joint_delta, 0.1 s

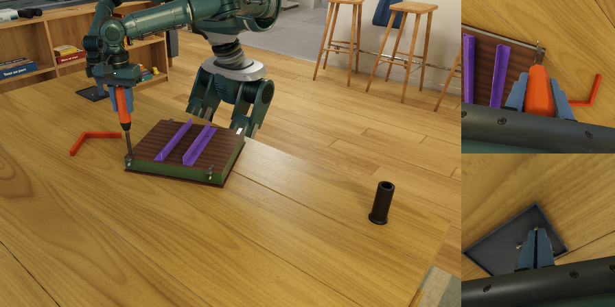R joints 62 78 -93 111 -108 64 -122, 349 -380 20, 0 0 -100, 35 94 1, 2. L joints 103 18 -117 54 -66 79 -121, 609 173 209, 0 0 -100, 47 -88 0, 30. Torso joints 390. Base. Camera 1159 1033 661, -65 -55 -52, -65 76 0

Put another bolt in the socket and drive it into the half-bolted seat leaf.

R507514514523524501526498 L496500499499499496499471 B500500500
